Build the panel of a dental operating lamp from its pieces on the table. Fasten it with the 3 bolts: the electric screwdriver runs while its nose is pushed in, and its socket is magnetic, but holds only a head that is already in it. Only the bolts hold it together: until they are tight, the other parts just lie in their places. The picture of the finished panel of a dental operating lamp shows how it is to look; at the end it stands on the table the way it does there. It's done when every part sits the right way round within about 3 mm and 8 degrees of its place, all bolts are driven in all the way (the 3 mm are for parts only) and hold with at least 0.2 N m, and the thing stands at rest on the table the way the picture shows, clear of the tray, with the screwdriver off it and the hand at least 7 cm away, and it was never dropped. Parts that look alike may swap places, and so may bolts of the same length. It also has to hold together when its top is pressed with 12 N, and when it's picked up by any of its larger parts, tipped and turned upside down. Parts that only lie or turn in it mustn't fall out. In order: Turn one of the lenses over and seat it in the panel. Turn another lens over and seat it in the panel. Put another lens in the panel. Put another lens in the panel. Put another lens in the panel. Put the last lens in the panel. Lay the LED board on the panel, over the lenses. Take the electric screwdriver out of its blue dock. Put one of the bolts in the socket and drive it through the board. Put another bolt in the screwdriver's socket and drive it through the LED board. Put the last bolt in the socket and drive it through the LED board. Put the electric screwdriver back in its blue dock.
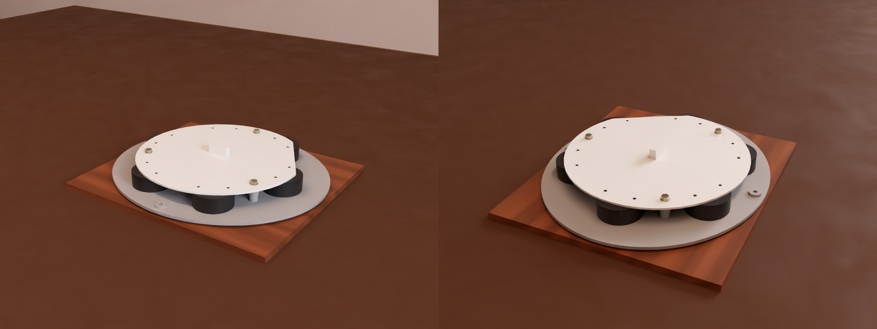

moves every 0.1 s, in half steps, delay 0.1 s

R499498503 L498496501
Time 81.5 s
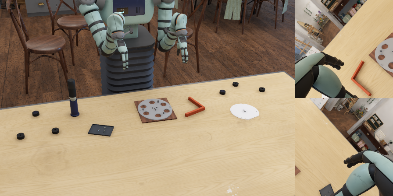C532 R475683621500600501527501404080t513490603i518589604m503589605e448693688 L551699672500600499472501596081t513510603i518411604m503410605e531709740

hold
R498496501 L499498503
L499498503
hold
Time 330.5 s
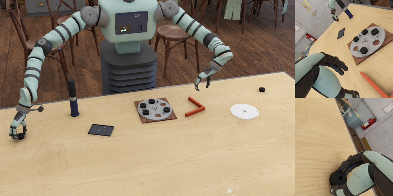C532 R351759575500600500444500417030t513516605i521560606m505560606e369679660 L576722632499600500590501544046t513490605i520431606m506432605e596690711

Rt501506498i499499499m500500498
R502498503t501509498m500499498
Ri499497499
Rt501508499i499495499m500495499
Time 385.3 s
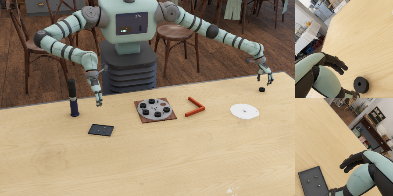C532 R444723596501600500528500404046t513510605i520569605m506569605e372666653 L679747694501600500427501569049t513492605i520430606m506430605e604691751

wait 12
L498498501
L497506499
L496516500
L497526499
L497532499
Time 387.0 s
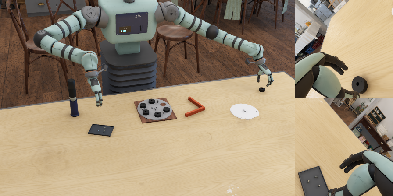C532 R444722596501600500528500404046t513510605i520569605m506569605e372666653 L679750694501600500427501569049t513492605i520430606m506430605e603693749

L498532501
L498524501
L497516502
L498508501
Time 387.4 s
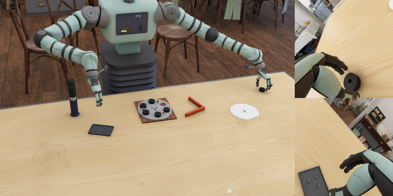C532 R444723596501600500528500404046t513510605i520569605m506569605e372666653 L679756694501600500428501569049t513492605i520430606m506430605e602695746

hold
hold
Lm500501500
Lt500494500i500506500m500506500
Lt500489500i500511500m500512500
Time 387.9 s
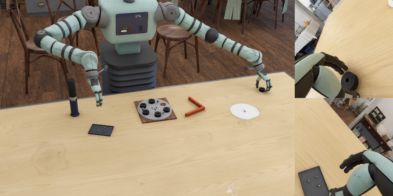C532 R444722596501600500528500404046t513510605i520569605m506569605e372666653 L679758694501600500427501569049t513492605i520430606m506430605e602695745

Lt500489500i500512500m500512500
Lt500489500i500513500m500513500
Lt500499500i500504500m499501500
Lt500495498i499501499m499502498
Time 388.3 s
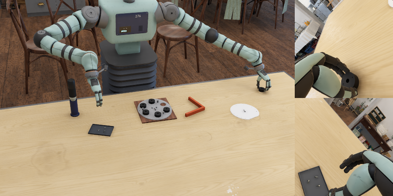C532 R444722596501600500528500404046t513510605i520569605m506569605e372666653 L679758694501600500427501569031t513484605i521441606m506441606e602695745

Lt501490498i499501499m499502498
Lt501490498i499501499
Lt501490499i499505499m500505499
Lm500506499
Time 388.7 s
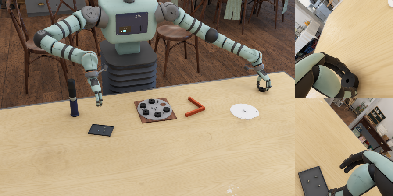C532 R444723596501600500528500404046t513510605i520569605m506569605e372666653 L679758694501600500427501569030t513483605i520440606m505440605e602695745

hold
Lt500491498
hold
hold
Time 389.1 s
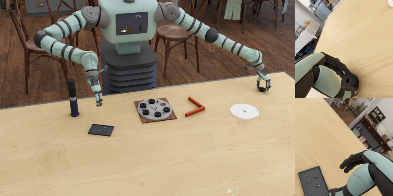C532 R444722596501600500528500404046t513510605i520569605m506569605e372666653 L679758694501600500427501569030t513483605i520441605m505441606e602695745

hold
hold
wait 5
Lt499491498
hold
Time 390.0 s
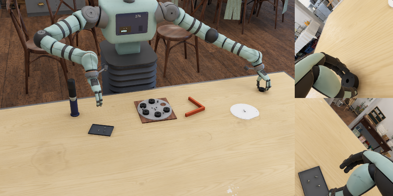C532 R444722596501600500528500404046t513510605i520569605m506569605e372666653 L679758694501600500427501569030t513483604i520441605m505441606e602695745

hold
Lm500505498
Lt501491499
hold
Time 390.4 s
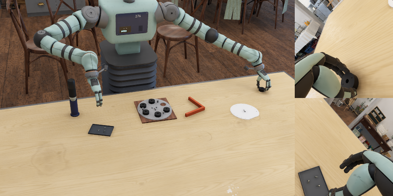C532 R444722596501600500528500404046t513510605i520569605m506569605e372666653 L679758694501600500427501569030t512484604i520441605m505441606e602695745

hold
hold
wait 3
L497492502
L497484502
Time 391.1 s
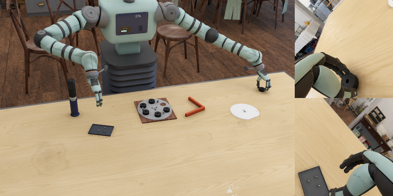C532 R444722596501600500528500404046t513510605i520569605m506569605e372666653 L679758694501600500427501569030t512484605i520441605m505441605e602695745

L497472502
L496458500
L485452498500504500500
L464456492498510501500
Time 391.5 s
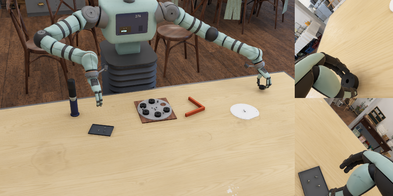C532 R444722596501600500528500404046t513510605i520569605m506569605e372666653 L678751694501600500428501569030t512484605i520441605m505441605e603693751

L444464485498516501500
L421474478500522500500
L406482473500526500500e485508544
L399484470498528501500
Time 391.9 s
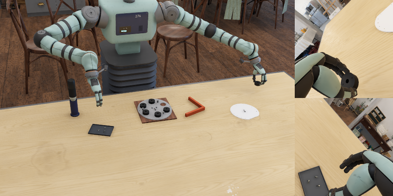C532 R444722596501600500528500404046t513510605i520569605m506569605e372666653 L667746690502600500436501577030t512484605i520441605m505441605e602692760

L399486470498528501500
L398490471498528501500
L396492473499528503500
L397494474499528503500
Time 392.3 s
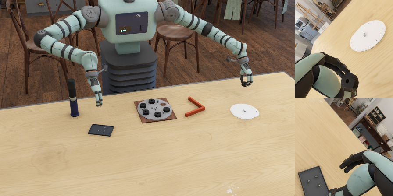C532 R444723596501600500528500404046t513510605i520569605m506569605e372666653 L645743683502600499453502588030t512484605i520441605m505441605e598693768

L399494473498528501500
L403494473498528501500e492512498
L404496470499528503500
L401498469498528501500
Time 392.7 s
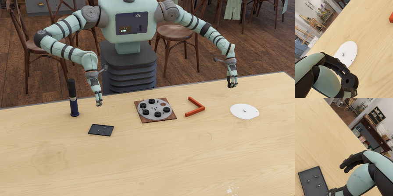C532 R444722596501600500528500404046t513510605i520569605m506569605e372666653 L624743677502600498472502596030t512484605i520441605m505441605e597695770

L398500471498528501500
L399498470498528501500e496520479
L402498471500528500500
L403500473501528502500
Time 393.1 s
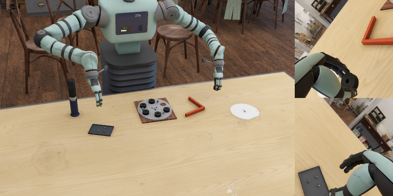C532 R444723596501600500528500404046t513510605i520569605m506569605e372666653 L602743670502600497493503600030t512484605i520441605m505441605e596698767

L403498473499528503500e491524466
L402500474498528501500
L400500475498528501500
L403500476498528501500
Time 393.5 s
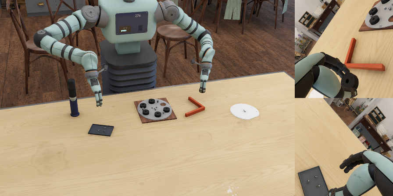C532 R444722596501600500528500404046t513510605i520569605m506569605e372666653 L580743664501600497514502599030t512484605i520441605m505441605e594703760

L403500476498528501500
L403500476498526501500e479532447
L403500476498526501500
L406502473500528500500
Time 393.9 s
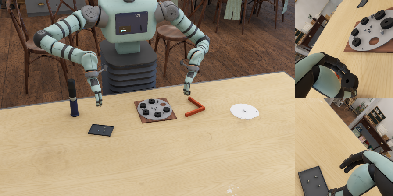C532 R444723596501600500528500404046t513510605i520569605m506569605e372666653 L558744658501600496534503594030t512484605i520441605m505441605e591709749

L408502472501528502500
L408504472499526503500e461526437
L416508474498522501500
L435516482498518501500
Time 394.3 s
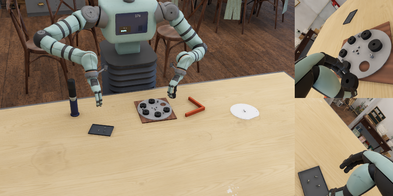C532 R444723596501600500528500404046t513510605i520569605m506569605e372666653 L538746651500600497553503585030t512484605i520441605m505441605e584715735

L457522491498512501500
L480528498
L496526500
L499518503
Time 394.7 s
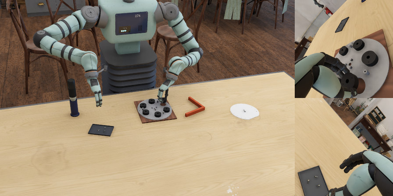C532 R444723596501600500528500404046t513510605i520569605m506569605e372666653 L527751648499600496560503580030t512484605i520441605m505441605e578718730

L499510503
L501504502
hold
hold
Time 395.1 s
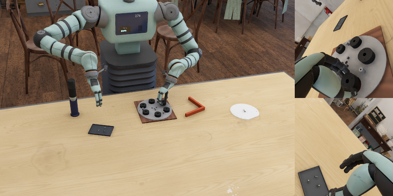C532 R444723596501600500528500404046t513510605i520569605m506569605e372666653 L527755648499600496560504580030t512484605i520441605m505441605e577719731

hold
L501496502500502500500
hold
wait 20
L499500503502498499500
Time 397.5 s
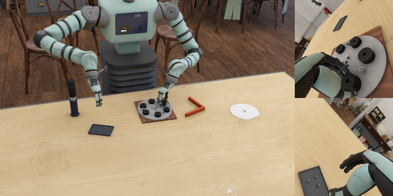C532 R444723596501600500528500404046t513510605i520569605m506569605e372666653 L527754648499600496561504579030t512484605i520441605m505441605e578719730

L499502503503496501500
L499502503503498501500
L500502504503498501500
L502502503
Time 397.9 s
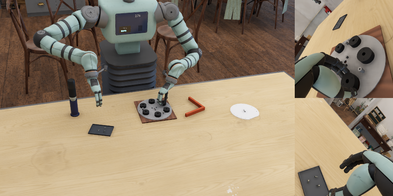C532 R444723596501600500528500404046t513510605i520569605m506569605e372666653 L527755648499600498560502580030t512484605i520441605m505441605e577719730

L501502502
L501502502
hold
L501502502502500499500m501504499
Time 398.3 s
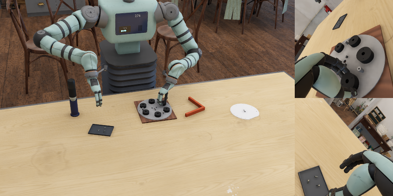C532 R444723596501600500528500404046t513510605i520569605m506569605e372666653 L527756648499600498559502581030t512484605i520442605m505441605e577719730

hold
hold
Lm500504499
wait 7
Lt501490498
hold
hold
hold
hold
hold
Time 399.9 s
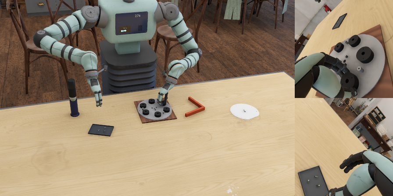C532 R444723596501600500528500404046t513510605i520569605m506569605e372666653 L527756648499600499559501581030t512484604i520442605m506441605e577719730

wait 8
L502498503
hold
hold
L500498504
hold
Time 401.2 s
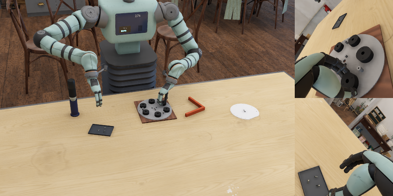C532 R444723596501600500528500404046t513510605i520569605m506569605e372666653 L527756648499600499559501581030t512484604i520441605m506441605e577719730

hold
L500498500t501491499
hold
hold
